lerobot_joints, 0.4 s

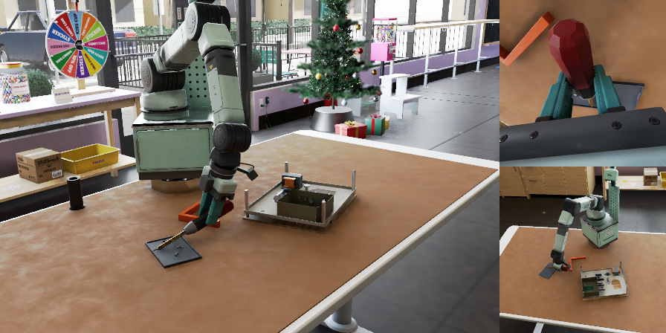R joints -30 58 -8 94 -10 42 91, 448 116 66, -9 -31 -95, 83 50 -25, 31. Camera 1654 178 572, -95 4 -30, 5 100 -2
{"j1.pos": -30.4, "j2.pos": 57.9, "j3.pos": -8.2, "j4.pos": 94.0, "j5.pos": -10.3, "j6.pos": 41.7, "j7.pos": 91.0, "grip.pos": 33}

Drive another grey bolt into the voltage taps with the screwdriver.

{"j1.pos": -30.4, "j2.pos": 58.1, "j3.pos": -8.4, "j4.pos": 93.8, "j5.pos": -10.4, "j6.pos": 41.8, "j7.pos": 91.0, "grip.pos": 0}
